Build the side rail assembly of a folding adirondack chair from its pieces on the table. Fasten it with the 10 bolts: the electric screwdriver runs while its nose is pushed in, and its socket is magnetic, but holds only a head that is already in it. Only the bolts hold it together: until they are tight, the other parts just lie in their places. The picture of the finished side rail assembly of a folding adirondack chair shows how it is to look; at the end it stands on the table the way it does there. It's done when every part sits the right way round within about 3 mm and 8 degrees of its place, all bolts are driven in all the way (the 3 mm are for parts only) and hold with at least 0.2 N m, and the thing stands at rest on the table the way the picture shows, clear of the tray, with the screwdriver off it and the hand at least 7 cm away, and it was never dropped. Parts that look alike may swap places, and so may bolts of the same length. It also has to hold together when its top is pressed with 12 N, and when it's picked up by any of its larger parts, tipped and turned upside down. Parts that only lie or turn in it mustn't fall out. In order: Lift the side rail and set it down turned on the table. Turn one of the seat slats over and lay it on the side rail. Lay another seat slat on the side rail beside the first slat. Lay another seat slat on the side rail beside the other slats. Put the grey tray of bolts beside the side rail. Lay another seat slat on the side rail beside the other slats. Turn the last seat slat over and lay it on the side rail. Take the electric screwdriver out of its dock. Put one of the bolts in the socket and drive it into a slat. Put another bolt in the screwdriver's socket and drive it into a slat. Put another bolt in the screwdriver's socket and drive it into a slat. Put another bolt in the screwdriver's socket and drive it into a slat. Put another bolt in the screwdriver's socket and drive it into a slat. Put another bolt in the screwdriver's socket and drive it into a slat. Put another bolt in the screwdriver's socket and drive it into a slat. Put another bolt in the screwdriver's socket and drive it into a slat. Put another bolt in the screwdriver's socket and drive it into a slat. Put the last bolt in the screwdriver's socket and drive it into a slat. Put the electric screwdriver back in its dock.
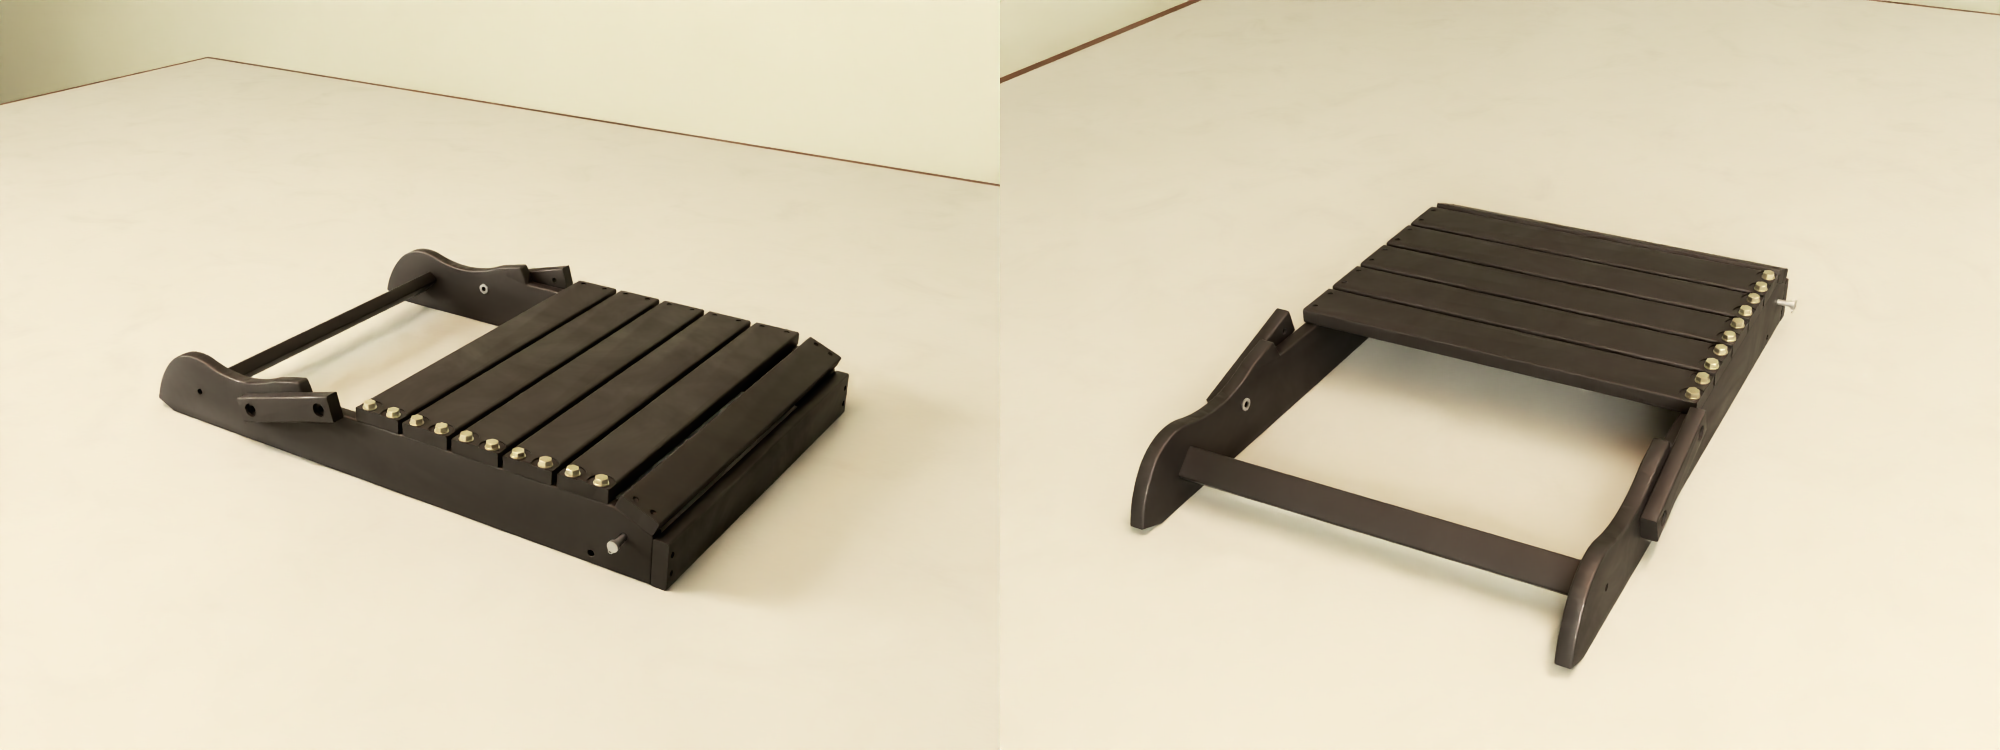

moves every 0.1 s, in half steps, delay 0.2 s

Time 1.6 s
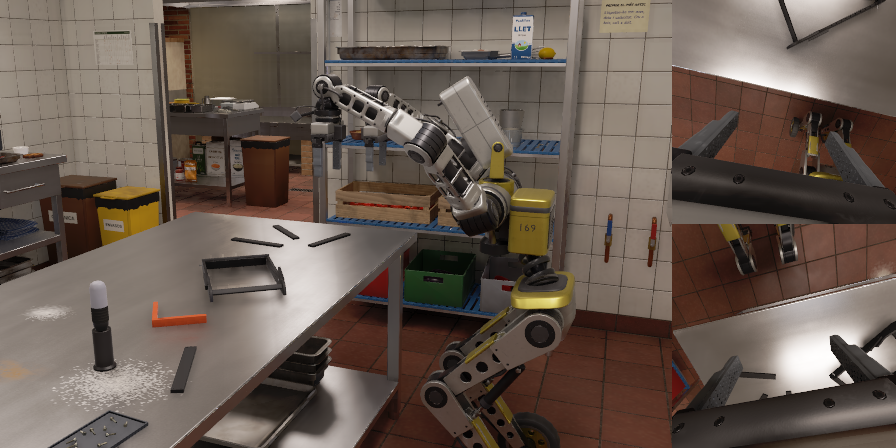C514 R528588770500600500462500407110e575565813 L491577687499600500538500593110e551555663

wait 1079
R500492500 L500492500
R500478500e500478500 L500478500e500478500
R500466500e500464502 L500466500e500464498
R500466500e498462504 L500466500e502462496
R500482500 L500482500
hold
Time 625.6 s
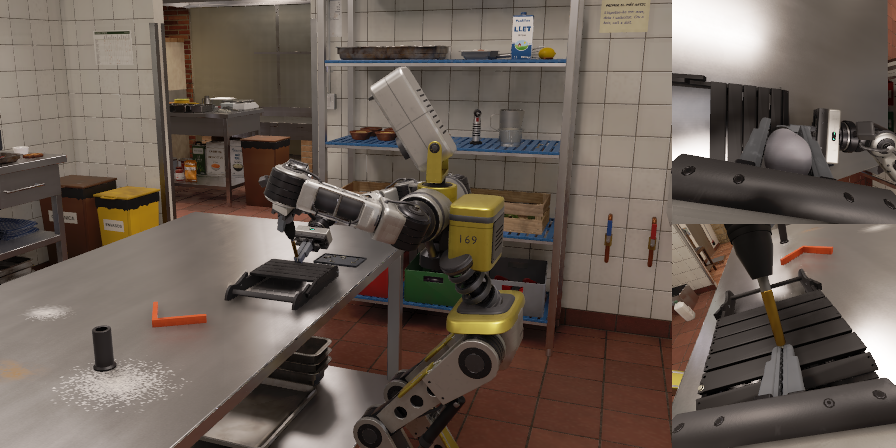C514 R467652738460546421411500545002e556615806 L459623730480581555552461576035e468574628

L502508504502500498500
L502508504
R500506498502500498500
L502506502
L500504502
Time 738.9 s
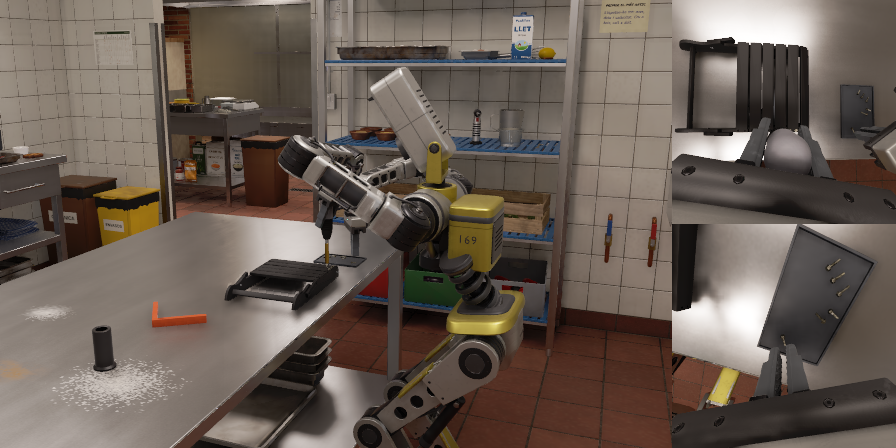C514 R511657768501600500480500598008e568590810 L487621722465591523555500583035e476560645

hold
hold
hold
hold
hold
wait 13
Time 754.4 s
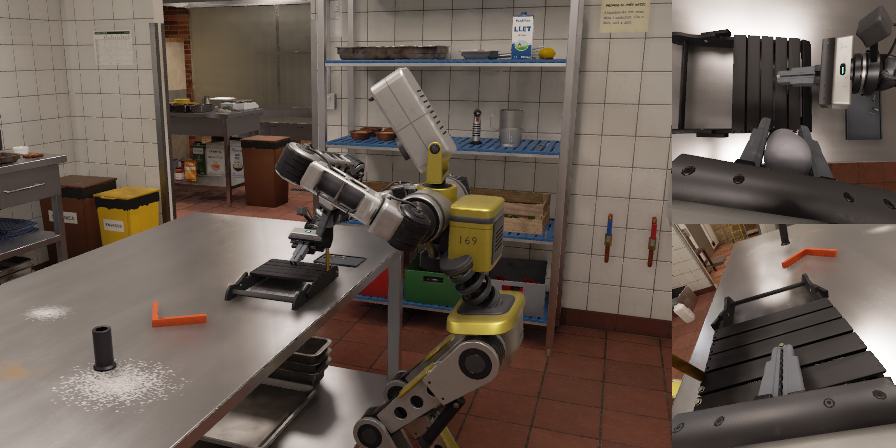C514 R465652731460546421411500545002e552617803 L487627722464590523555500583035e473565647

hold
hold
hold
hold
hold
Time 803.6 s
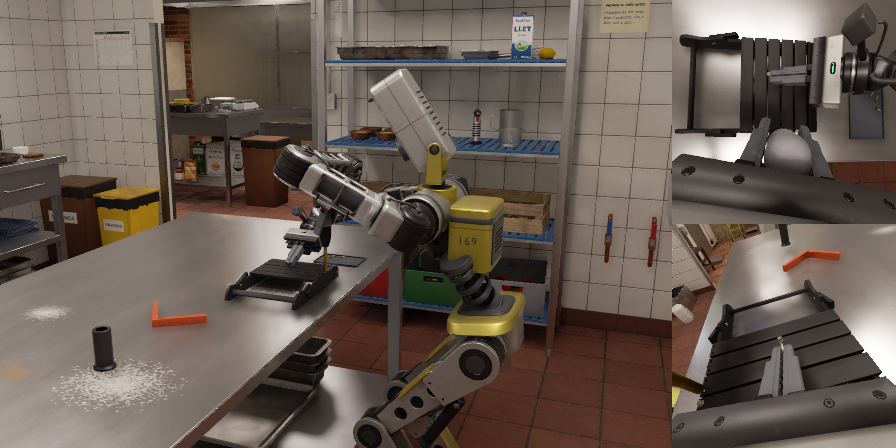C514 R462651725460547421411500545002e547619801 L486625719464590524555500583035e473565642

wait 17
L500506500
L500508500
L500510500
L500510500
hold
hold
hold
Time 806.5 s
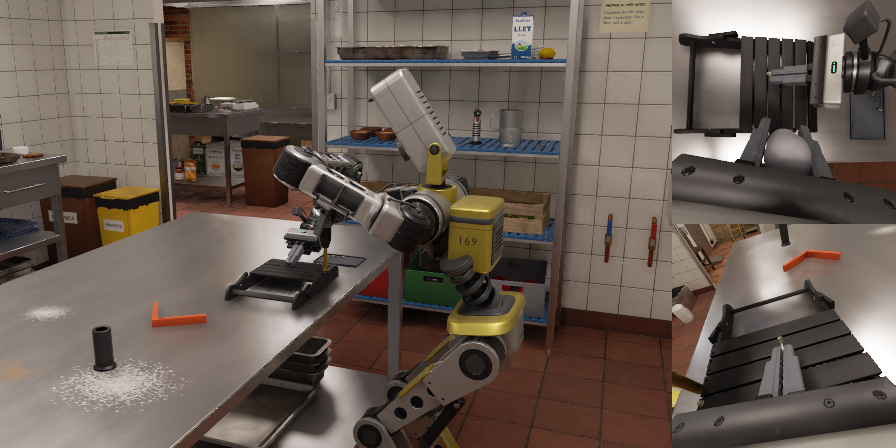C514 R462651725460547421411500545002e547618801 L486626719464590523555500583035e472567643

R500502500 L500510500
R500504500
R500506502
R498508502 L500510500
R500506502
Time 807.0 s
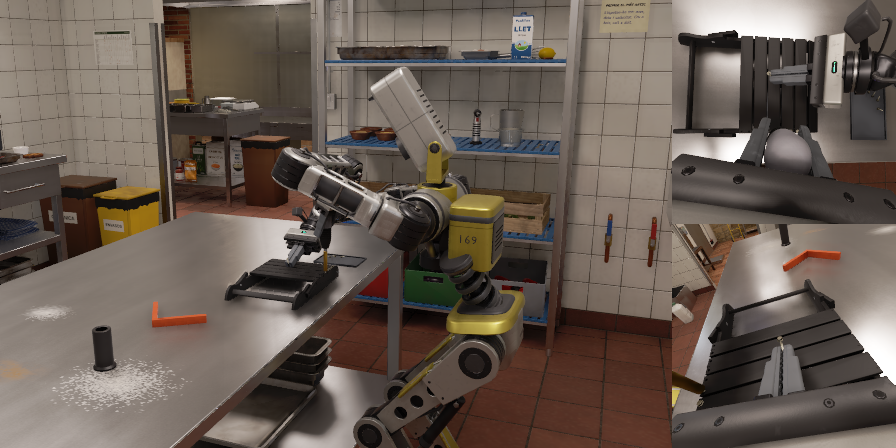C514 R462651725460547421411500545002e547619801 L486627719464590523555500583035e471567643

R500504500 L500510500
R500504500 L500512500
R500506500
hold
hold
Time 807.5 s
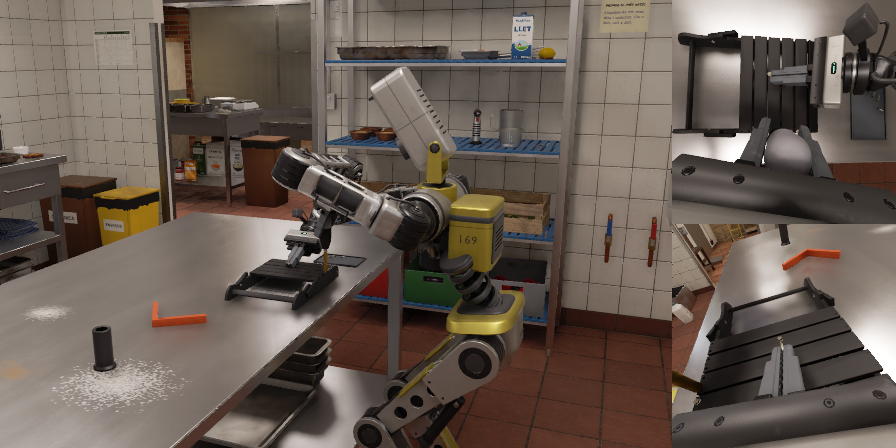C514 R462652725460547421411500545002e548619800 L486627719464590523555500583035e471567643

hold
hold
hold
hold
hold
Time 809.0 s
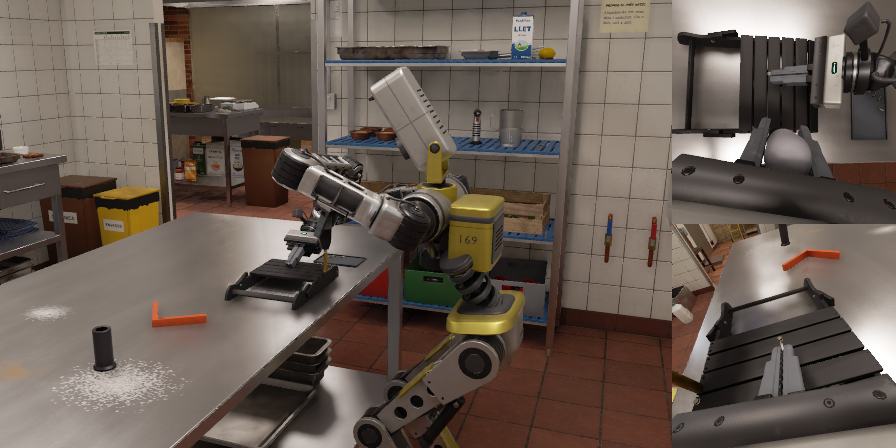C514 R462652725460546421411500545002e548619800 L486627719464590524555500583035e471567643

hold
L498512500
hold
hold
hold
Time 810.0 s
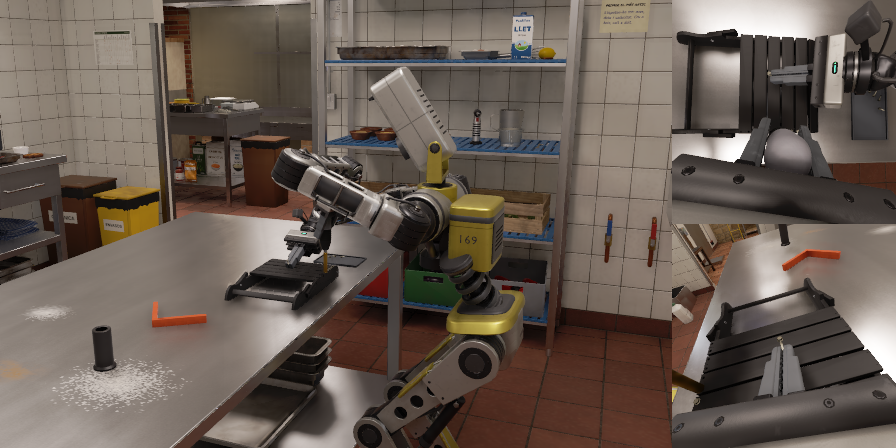C514 R462652725460546421411500545002e548619800 L486628719464590523555500583035e471567644

L500512500
hold
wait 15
L500510500
L500506500
L498502500
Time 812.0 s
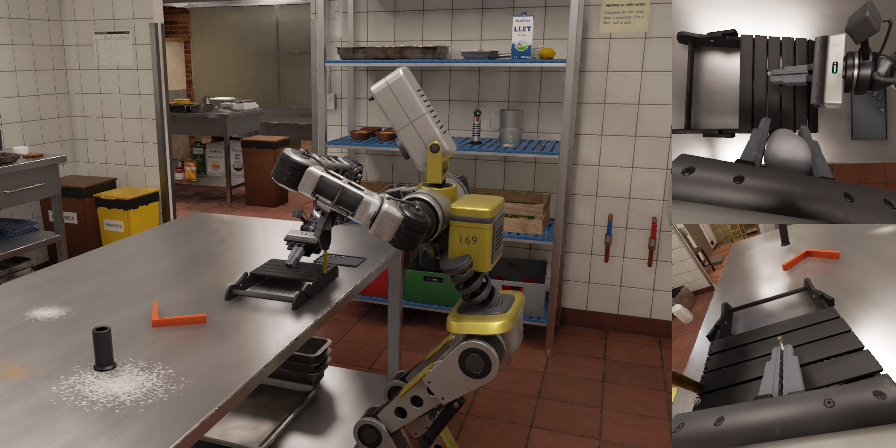C514 R462652725460546421411500545002e548619800 L486628719464590524555500583035e471567643

L498494500
L500486500
L496478500
L490466499502500500500
L477468496508500497500
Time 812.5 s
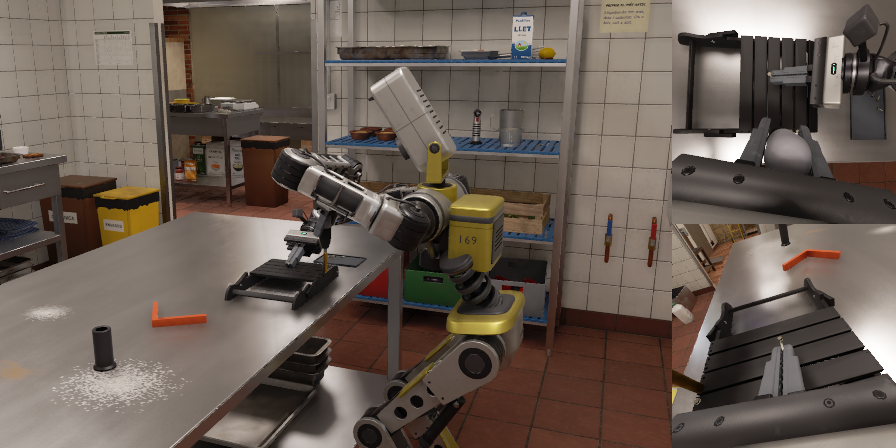C514 R462652725460546421411500545002e548619801 L486626719464590523555500583035e472567643

L465474494512500495500
L451482489515500492500
L438490486519500490500
L432494485521500490500
L430494487523500489500
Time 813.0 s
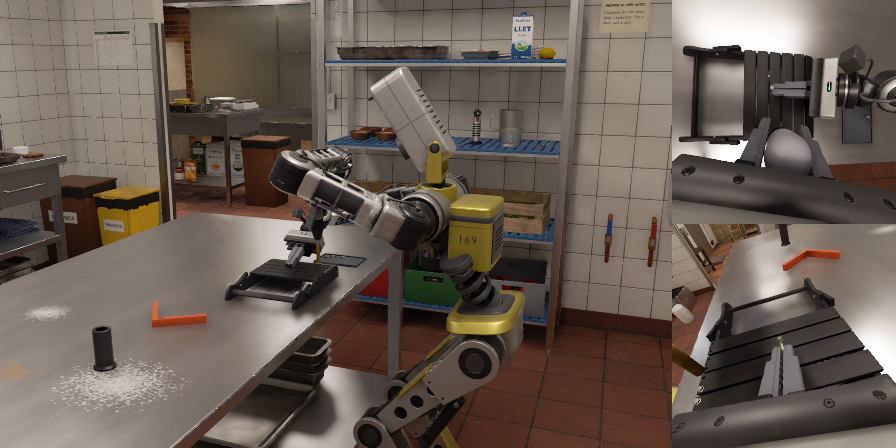C514 R462652725460546421411500545002e548619800 L477619717469589532555490583035e469571630

L432494489523500489500
L435498491521500490500
L443500492517500492500e504528461
L453502493515500494500
L467502495512498495500
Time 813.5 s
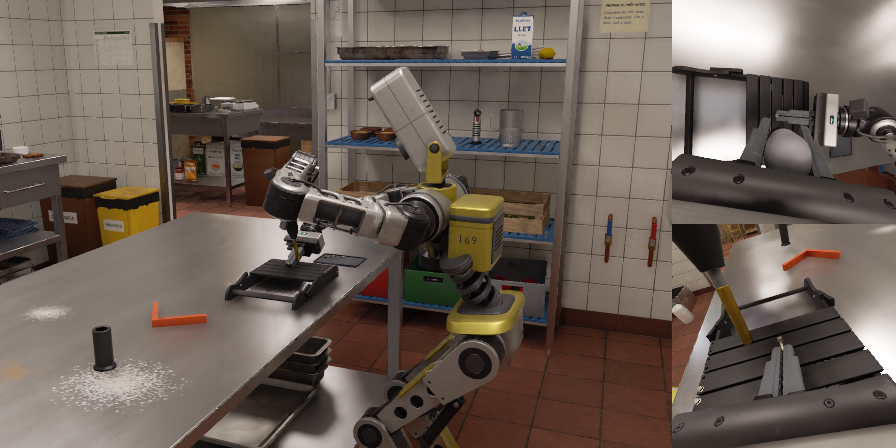C514 R462652725460546421411500545002e548620801 L459619715478584549553468579035e469582615

L482502498
L492502501504500498500
hold
L498500500
hold
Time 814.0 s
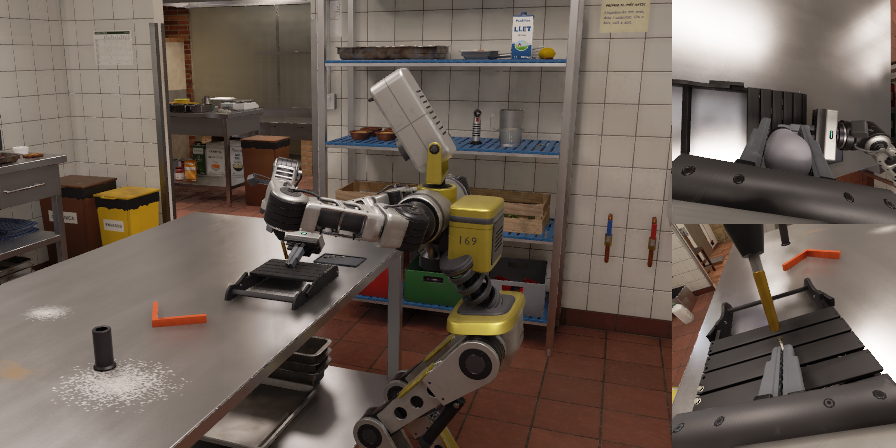C514 R462652725460546421411500545002e548620801 L453620714480581555552461576035e469585612

hold
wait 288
L500500502
L500504504
L500506504
L501508506
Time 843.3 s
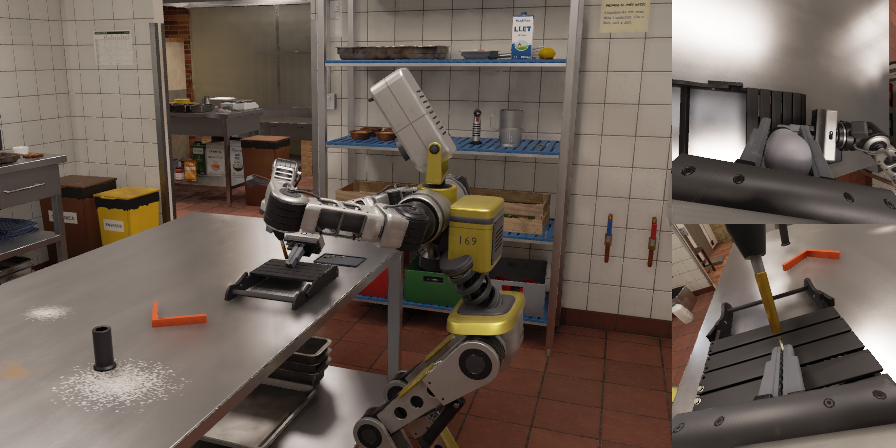C514 R462652725460546421411500545002e548620801 L453620714480581555552461576035e469585613

L503506506
L502504504
L502504502
L502504502
L502506502
L502508502
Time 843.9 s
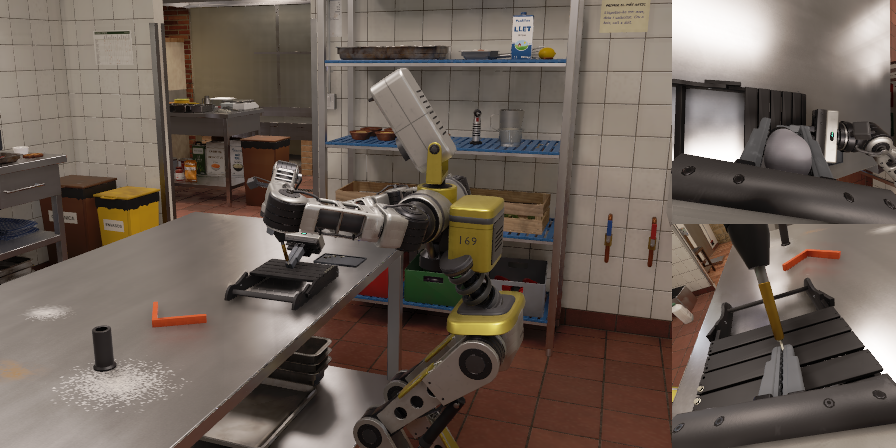C514 R462652725460547421411500545002e548620801 L453621715480581555552461576035e468585614

L502510504
L500510504
L500510504
L500510504
L502512504
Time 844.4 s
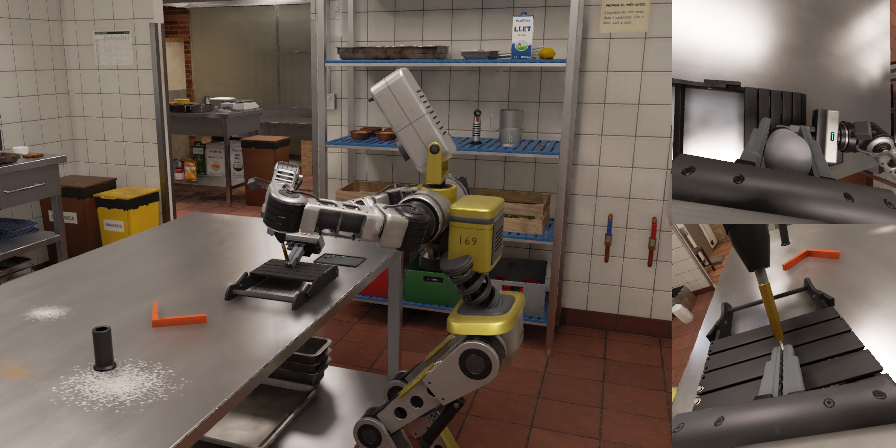C514 R462652725460547421411500545002e548620801 L453622716480581555552461576035e468586614

L502512504
L502512504
L500512504
L500514504
L502512504
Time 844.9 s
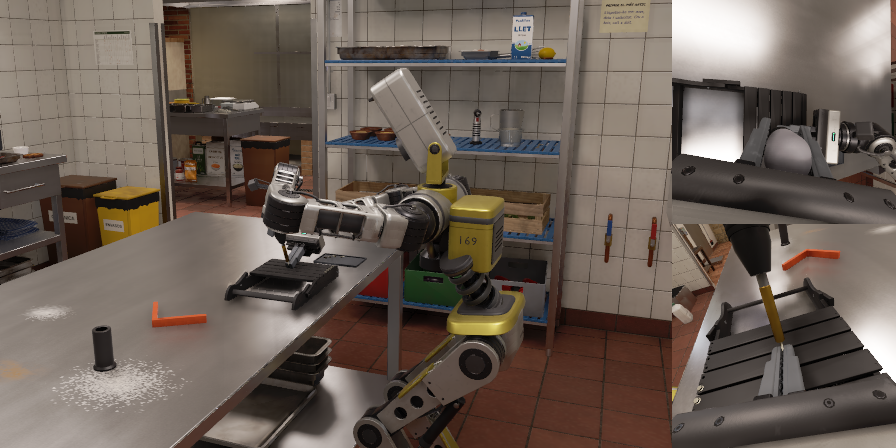C514 R462652725460547421411500545002e548620801 L453623716480581556552461576035e468586614

L502512504
L502512502
hold
hold
L500506500
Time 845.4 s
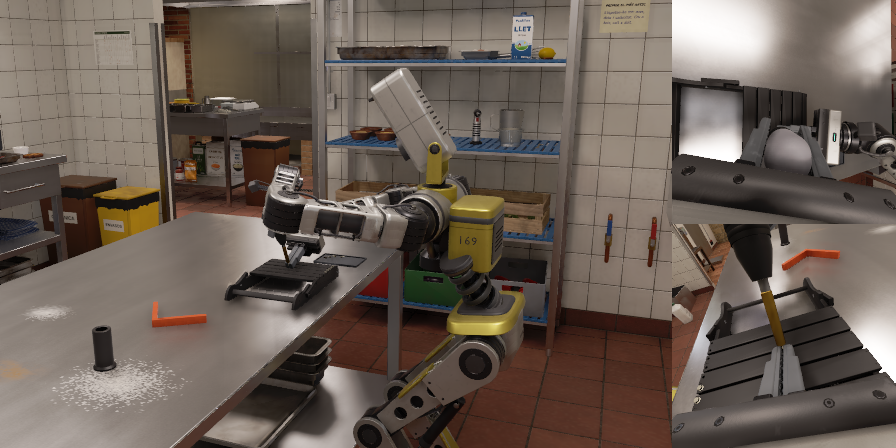C514 R462652725460547421411500545002e548620801 L454624716480581556552460576035e468586614

L500502500
L500500500
L500500500
hold
hold
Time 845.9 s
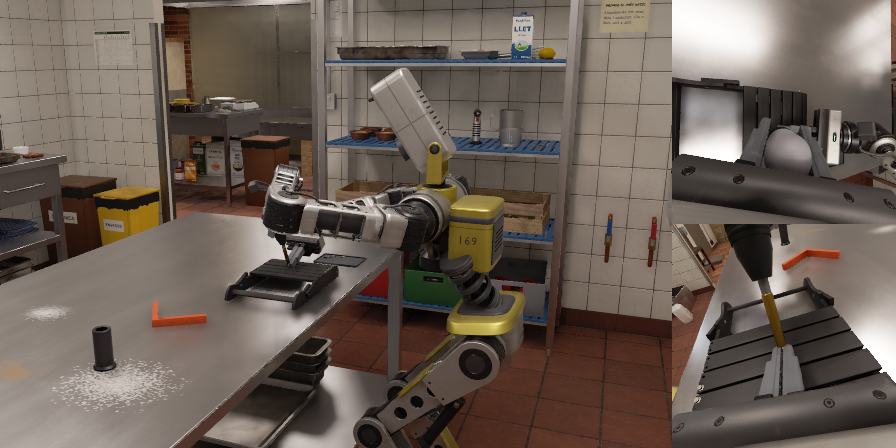C514 R462652725460547421411500545001e548620801 L454624716480581555552461576035e468586614

hold
hold
hold
hold
hold
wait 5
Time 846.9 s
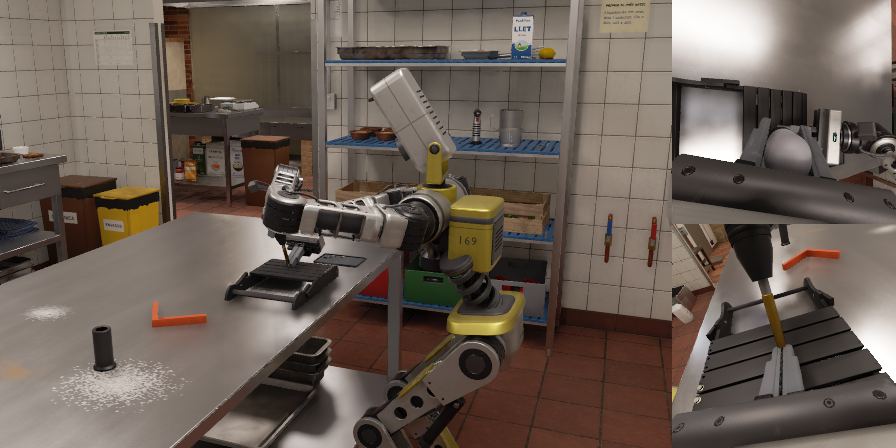C514 R462652725460547421411500545001e548620801 L454624716480581555552460576035e468586614

hold
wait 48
R500506498500500500514
R500506498500500500512
hold
hold
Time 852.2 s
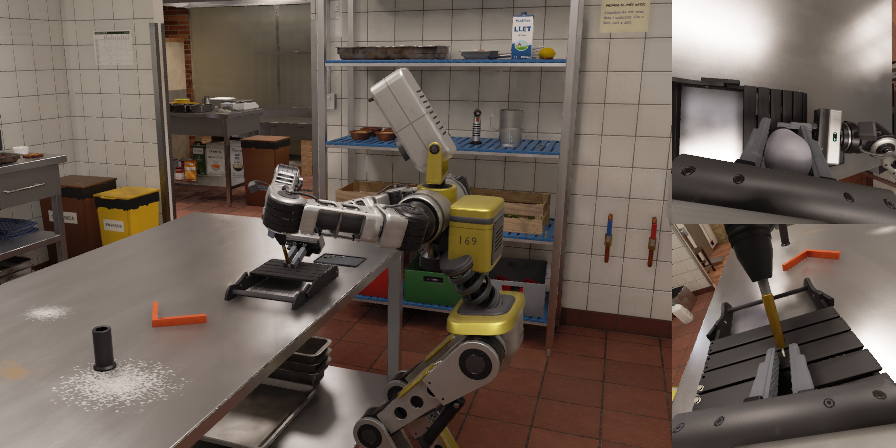C514 R462652725460546421411500545015e548620801 L454624716480581555552461576035e468586614

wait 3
R502504500
R504500504 L500498498
R507494511 L500496498
R510486521 L502494498
R518478534 L508494499496500502500
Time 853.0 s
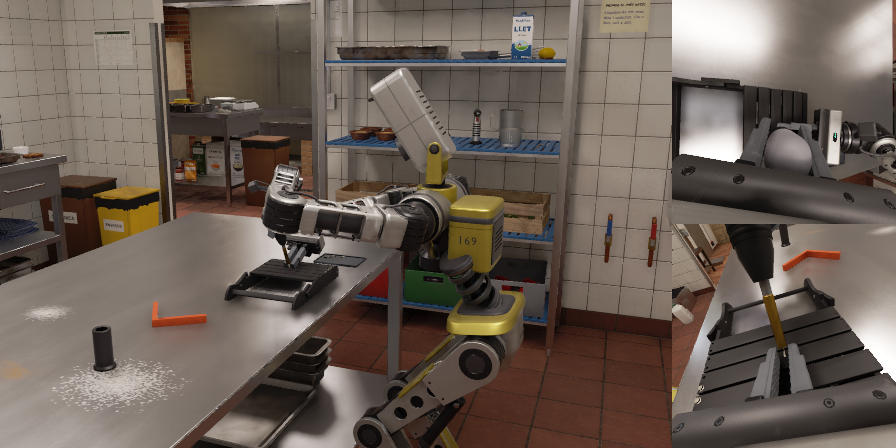C514 R462652725460546421411500545013e549619801 L453624716481581555552461576035e468586614

R525478546502500500496e534480520 L520494498492500505500
R534482557 L536492500488500505500
R543488568504500498500 L550492501483500508500
R551494579511500491500 L562490501479500510500
R556496587524502481500 L571490503477500512500
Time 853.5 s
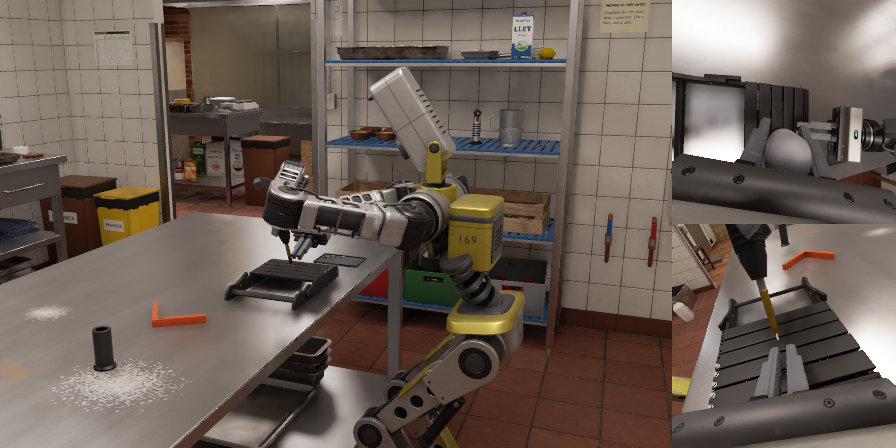C514 R469647737460548422411500545008e560616807 L459622716478584550553467578035e468581618

R560502588539506472500 L572490500475500511500e508448557
R564508592552512462500 L570494501475500511500
R569512597562514457500 L564494499479500510500
R569512601568516457500e510442503 L556496498483500508500
R567514599568516459500 L538498500487500505500
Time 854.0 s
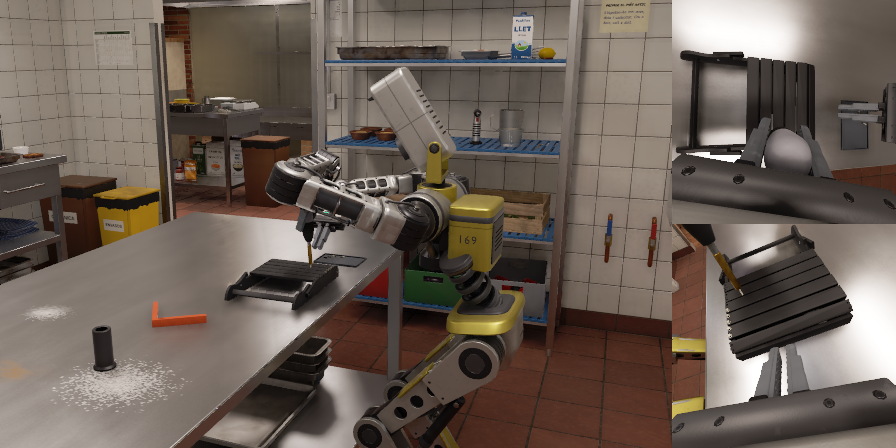C514 R485648760471577444414505552008e571603811 L477621716468590531555491583035e470569633

R562516594564514461500 L522502500492500503500
R550524575551512468500 L510504501496502500500
R536526554538510478500
R521530530523506488500 L500500500500500500500
R507528511 L500500500
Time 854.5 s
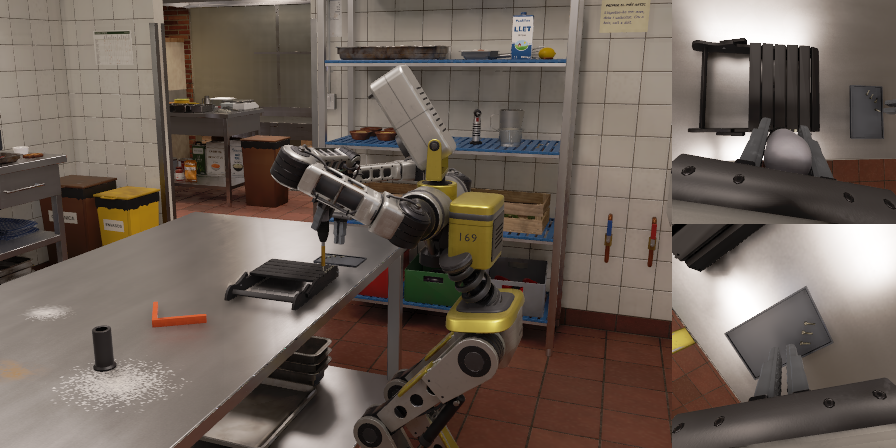C514 R501652783497600494423502564008e570596811 L484621716465591523556500583035e471565639

R500518502504500498500
hold
R500502500
hold
hold
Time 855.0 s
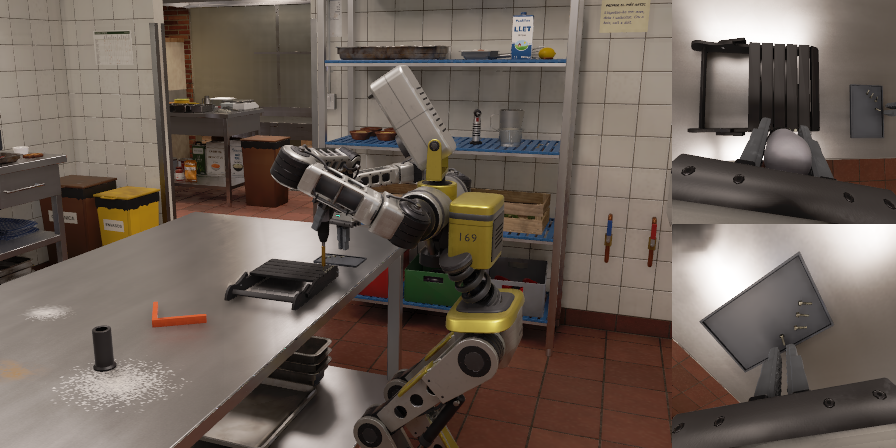C514 R502657786501600502424500565008e569596811 L484621716465591523555500583035e471565639

hold
hold
hold
hold
hold
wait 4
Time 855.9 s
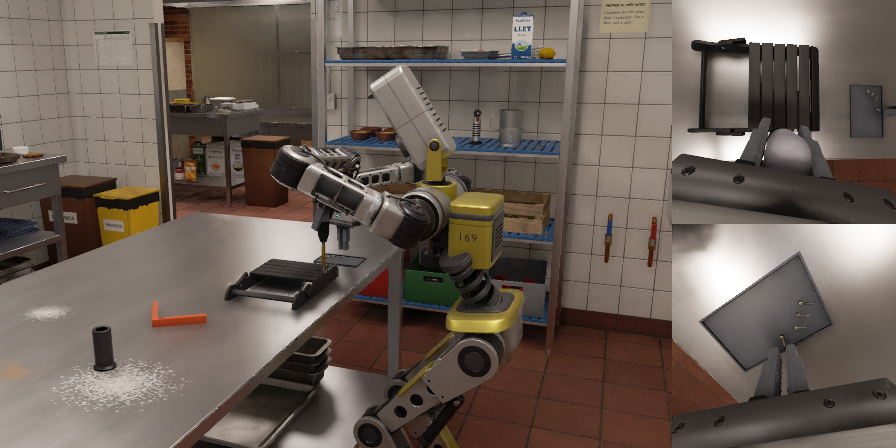C514 R503657786501600502424500565008e569597811 L484621716465591523555500583035e471565639

hold
hold
hold
hold
hold
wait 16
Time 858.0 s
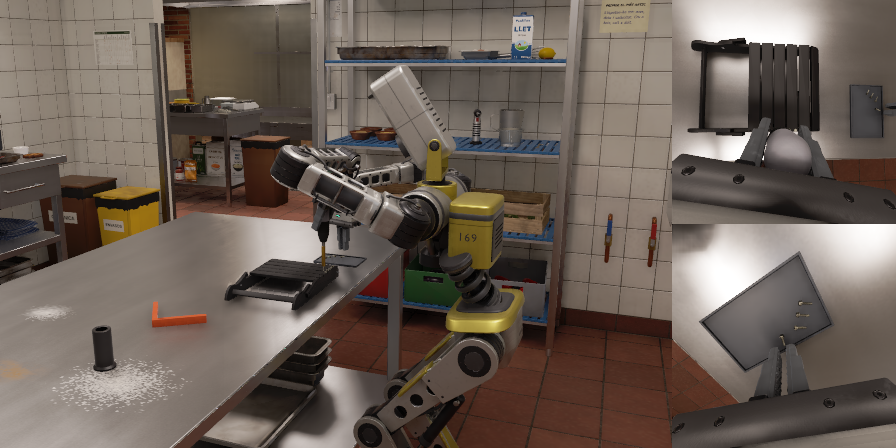C514 R502657786501600502424500565008e569597811 L484621716465591523555500583035e471565639

hold
hold
hold
hold
hold
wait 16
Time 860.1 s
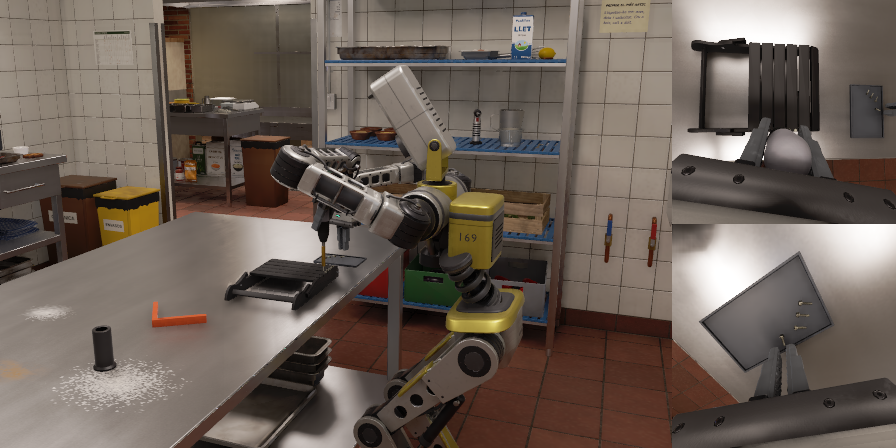C514 R502657786501600502424500565008e569597811 L484621716465591523555500583035e471565639

hold
hold
hold
hold
hold
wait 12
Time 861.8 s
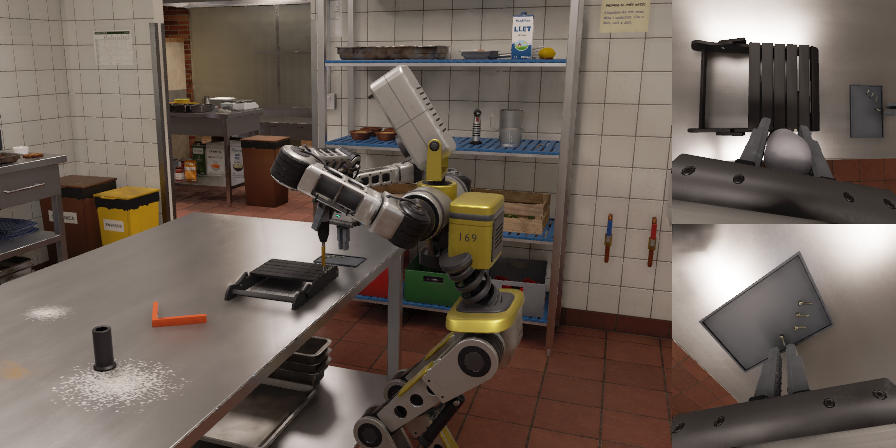C514 R502657786501600502424500565008e569597811 L484621716465591523555500583035e471565639

hold
hold
hold
hold
hold
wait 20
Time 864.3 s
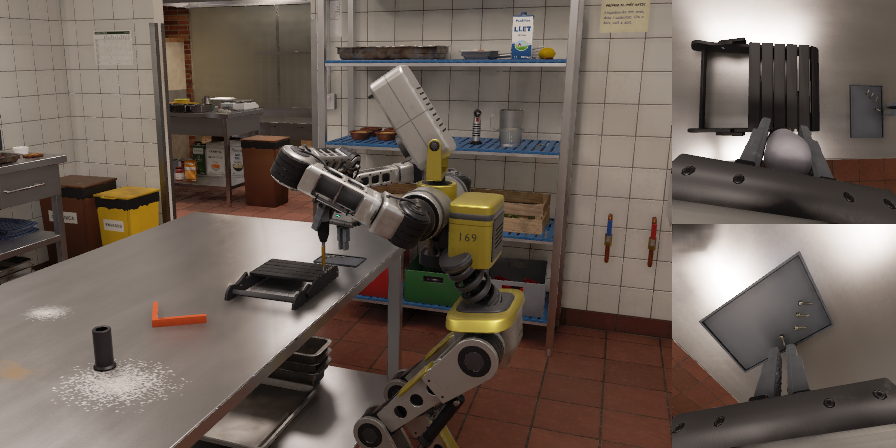C514 R502657786501600502424500565008e569597811 L484621716465591523555500583035e471565639

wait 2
R500502500 L500500498
R500506500 L500502498
R500514500500502500500 L500504500
R500520500500504500500 L502506500
R502522500500504500500 L502506500
R502518500500504500500 L502504500
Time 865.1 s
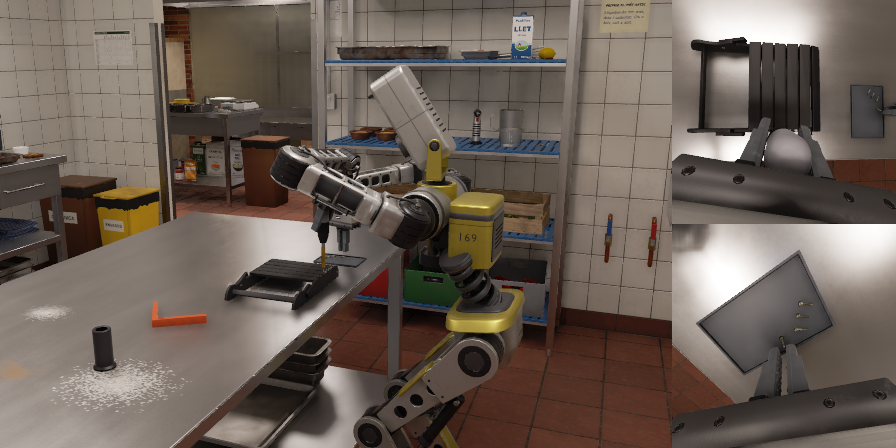C514 R502660786501600502425500566008e569597811 L484622716465591523555500583035e471565639

R500512500 L500502500
R500508500500502500503 L500502500
R500504500500500500503
R500500500500500500496 L500500500
L500500500
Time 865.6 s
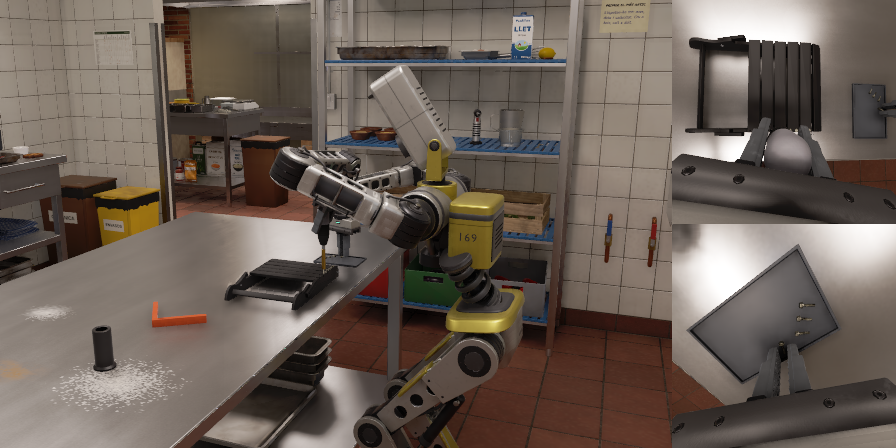C514 R503663786501600502427500568011e568599811 L484623716465591523555500583035e471566639

hold
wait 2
R498500498
R498502496
R496500496
R495500494
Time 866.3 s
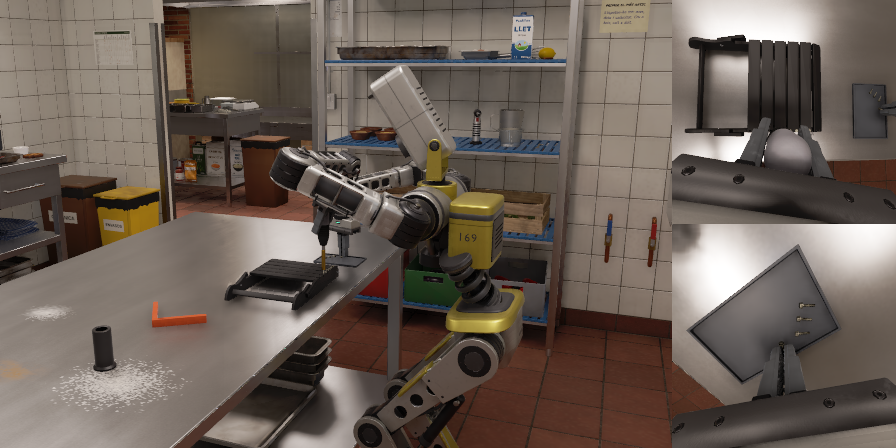C514 R502663785501600502427500568004e568599811 L484623716464591523555500583035e471566639

R493500493
R493500493
R495500494
R495500494
R496500496
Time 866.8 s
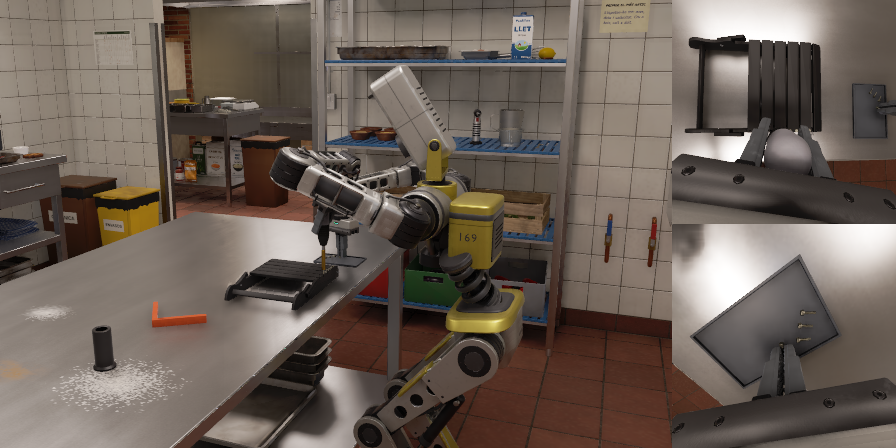C514 R501663784501600502427500568004e566599810 L484623716465591523555500583035e471566639

R496502498
R498504498
R500506498
hold
R502502500
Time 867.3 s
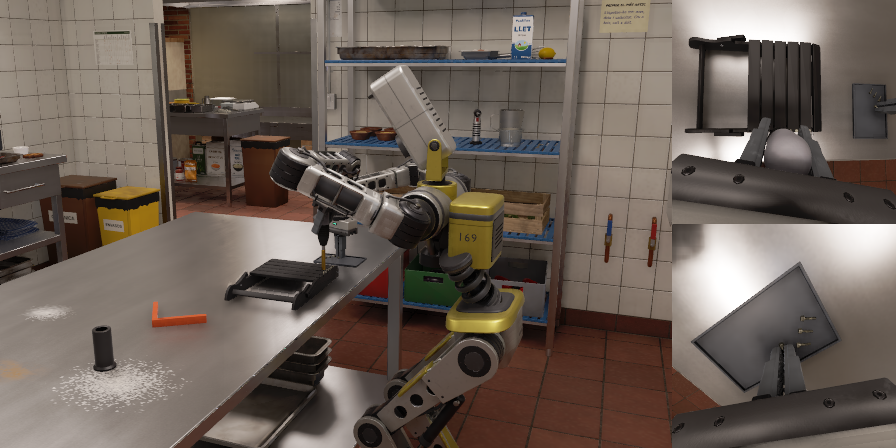C514 R500663783501600502427500568004e565599810 L484623716464591523555500583035e471566639

hold
hold
R500502500500500500495
hold
hold
hold
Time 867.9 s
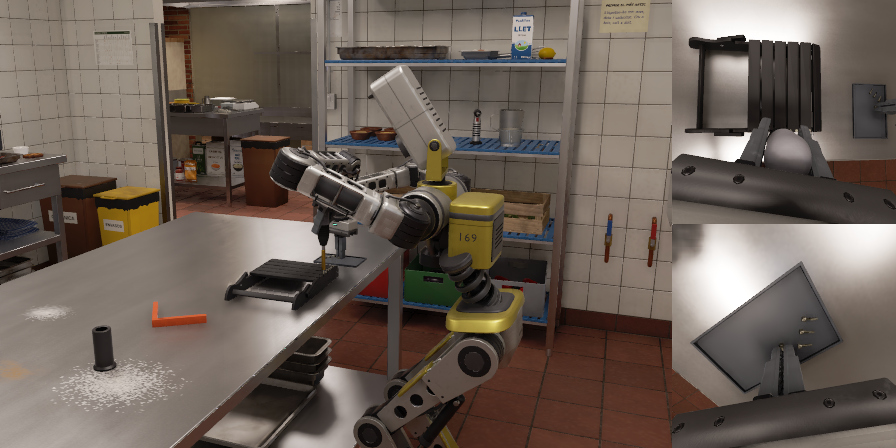C514 R500664783501600501427500568002e565599810 L484623716464591523555500583035e471566639

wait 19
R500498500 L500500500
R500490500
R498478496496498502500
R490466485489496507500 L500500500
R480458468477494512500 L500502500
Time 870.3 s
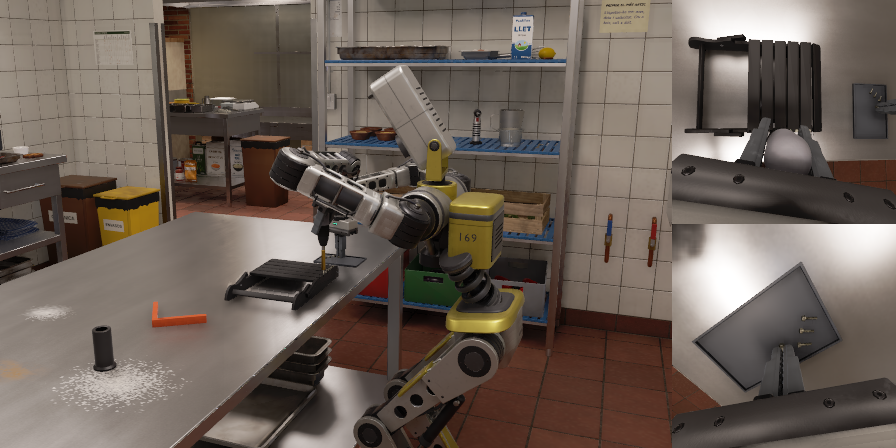C514 R500662783501600500426500568002e566598810 L484624716465591523555500583035e471566639

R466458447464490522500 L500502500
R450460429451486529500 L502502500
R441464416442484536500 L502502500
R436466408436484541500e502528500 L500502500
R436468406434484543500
